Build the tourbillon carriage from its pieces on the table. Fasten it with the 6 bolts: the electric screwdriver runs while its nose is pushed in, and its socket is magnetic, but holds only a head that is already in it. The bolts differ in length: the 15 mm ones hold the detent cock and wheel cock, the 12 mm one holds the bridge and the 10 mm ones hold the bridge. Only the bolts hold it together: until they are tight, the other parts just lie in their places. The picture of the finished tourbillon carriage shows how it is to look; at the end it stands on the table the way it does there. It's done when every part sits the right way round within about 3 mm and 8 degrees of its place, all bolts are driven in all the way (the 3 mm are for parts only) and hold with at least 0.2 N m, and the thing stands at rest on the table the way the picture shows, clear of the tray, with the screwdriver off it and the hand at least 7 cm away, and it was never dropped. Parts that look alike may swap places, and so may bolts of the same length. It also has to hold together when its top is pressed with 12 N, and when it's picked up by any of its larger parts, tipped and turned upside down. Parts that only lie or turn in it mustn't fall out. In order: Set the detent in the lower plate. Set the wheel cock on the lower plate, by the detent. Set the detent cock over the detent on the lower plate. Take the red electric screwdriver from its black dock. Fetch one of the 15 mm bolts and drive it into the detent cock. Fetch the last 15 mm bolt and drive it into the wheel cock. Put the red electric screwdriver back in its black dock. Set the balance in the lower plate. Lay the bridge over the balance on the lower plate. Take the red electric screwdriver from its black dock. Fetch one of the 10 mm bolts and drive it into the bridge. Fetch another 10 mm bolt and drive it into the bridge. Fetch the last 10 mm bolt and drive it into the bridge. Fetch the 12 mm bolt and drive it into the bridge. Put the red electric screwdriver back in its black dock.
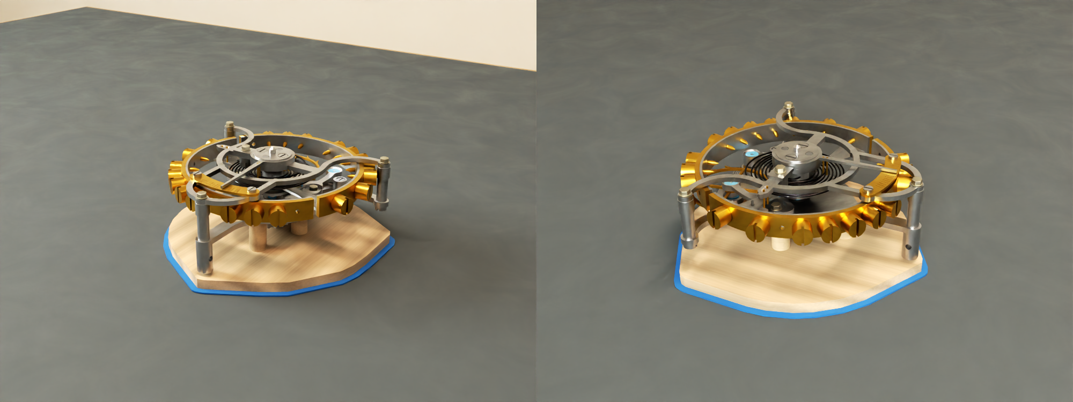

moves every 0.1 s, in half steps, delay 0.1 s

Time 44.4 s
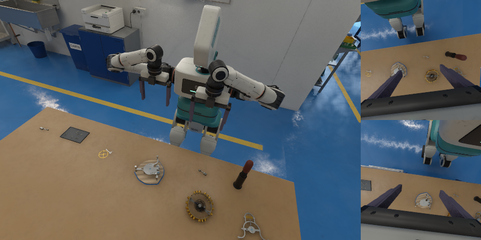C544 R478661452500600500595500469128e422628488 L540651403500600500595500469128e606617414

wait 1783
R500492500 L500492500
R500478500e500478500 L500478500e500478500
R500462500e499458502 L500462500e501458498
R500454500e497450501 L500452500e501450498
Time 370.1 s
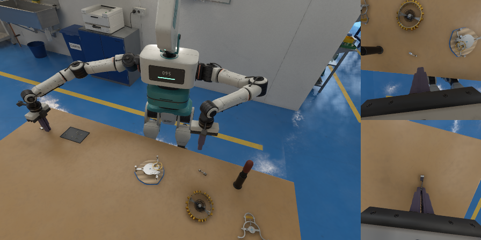C544 R304740463500600500524500597004e358654512 L540699408499600500400499509000e604625448

R511442497501492498500 L494488501505526508514
R528428493502480497500 L494488501505528510507
R552432488501468494500 L494490501505528510508
R575448485501456491500 L493492503504528509500
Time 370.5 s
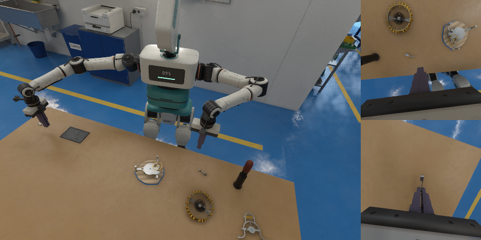C544 R308727462501600500514499599004e357649516 L539697408493600504404492526001e605625448

R586466482502450489500 L493492503503530511505
R588480479500446488500 L493490503503530511500
R587488476498444487500 L494492501503528511503
R585490480498444487500 L494492501503528511500
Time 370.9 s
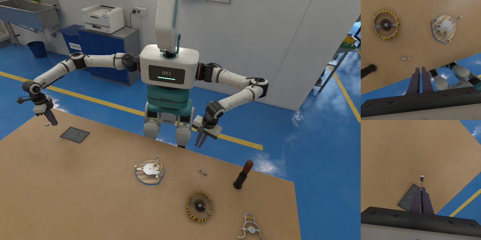C544 R329720457508600503469500595004e357645522 L537695409486599509415483549011e606627449

R585492480497446486500 L494492501502528513500
R585494480495446485500 L493492503502528513500
R585492480494444487500 L492492502502528513504
R585492480494446487500 L492492502499528513500
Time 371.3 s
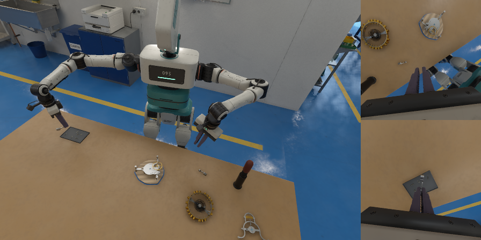C544 R345718453515599504437506577004e357645522 L536693409480597514428476565015e607629449

R584492481494446487500 L493492503499528513500
R584490481492446486500 L492492505499528513500
R583490480490446487500e501502484 L493492503499528513504e502500501
R583490480490446487500 L493490503498528515500
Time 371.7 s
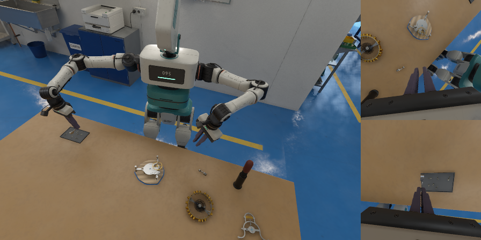C544 R366716449523597507410518539004e357646519 L534691410472594519449469580019e607630449

R584490479489448484500 L492490502498526515500
R584492479489448484500 L492492502498526515500
R584490479488448485500 L492494502498526515504
R584488479485448486500e504510467 L491492504497526517500
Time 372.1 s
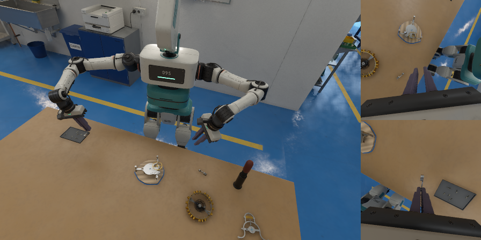C544 R385714444530595509405530498004e358650512 L532689411466591523470466589023e607632449

R584490479483448485500 L492492505495526516500
R584490479484448483500 L492492505495526516500
R583490480484450483500 L491492504495526516500
R585490480482450484500 L491494504497526517500e498502499
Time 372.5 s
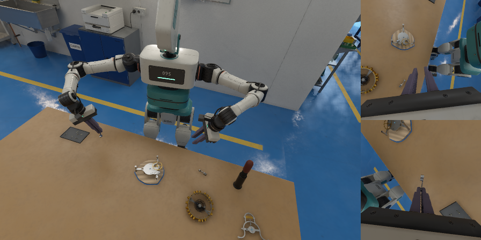C544 R404712439537592511418538457004e359653504 L530687412460587527493467594023e607634449

R587490481482450484500 L491494504494524517505
R584488481482450484500 L491492504494524517500
R581488482480450483500 L492494505494524517500
R583490480478452482500 L491496504493524519500
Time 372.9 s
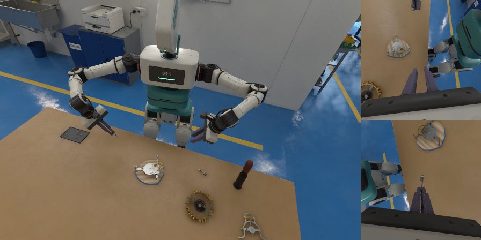C544 R423709435543589514446537424004e363657494 L529686412454583532516472595023e607636449

R583490480478452482500 L490496505493524519505
R584490479477452481500 L491496506491524518497
R584490479475452483500e531514453 L490496505491522518500
R583490480475454483500 L490496505492522521500
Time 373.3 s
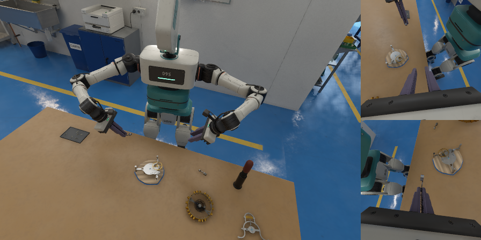C544 R441707431549586516484527405004e369662483 L526685414449578536536482591025e607638448

R584490479474454482500 L490496505490522520500
R585492480474454482500 L491498506490522520500
R585490480472456480500 L490498505490522520500
R584488479472456480500 L491498506490520520500
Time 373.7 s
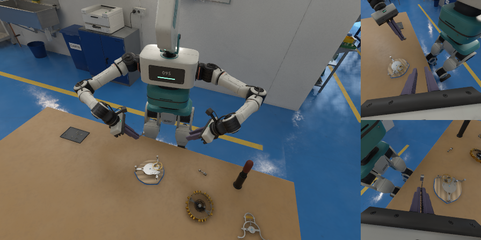C544 R460705426555582517521507402004e379666473 L524684415443572539553496585025e607641448

R583488480470456479500 L491498506490520520500
R583490480469456481500 L490500505489520521500
R583490480469458481500 L490502505489520521500
R584488479469458478500 L491500504489520521500
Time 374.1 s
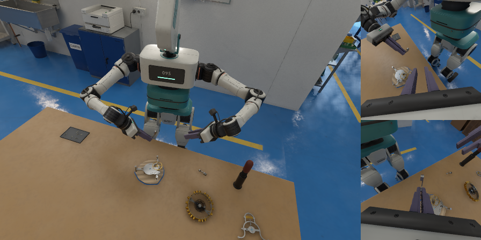C544 R476703422560578519549484414004e387669466 L522684416439567542564510576025e607643448

R585488480468460480500 L491500506487518520500
R586488478468462480500 L491500506486518522500
R584488479473468483500 L491500506488518523500
R577490482478476486500 L490502505489518521500
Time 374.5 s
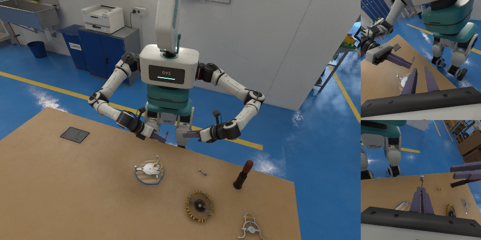C544 R498700417566572521568455442004e404671456 L520684417434560546571531563025e607647448

R565492486485484491500 L489504507487516520500
R550494488490490494500 L487508510490512517500
R533496492493494496500 L487508510494508510500
R514498497 L489508507
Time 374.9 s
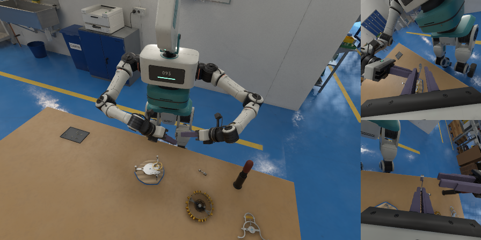C544 R509698415567571521571447453004e413670452 L517686419432555548572544553025e607650448

L491506506
R498498499 L495506504
hold
hold
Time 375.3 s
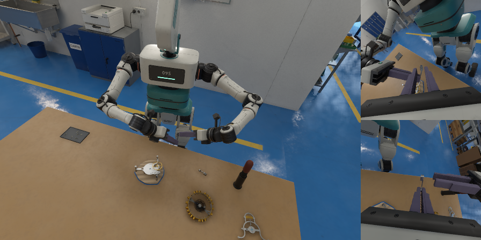C544 R509698414568571521570446453004e413670452 L516687420432555548573544553025e607651448

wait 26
L496502502499500502500
L490508508498500503500
L487514513495500504500
L484516514495500504500
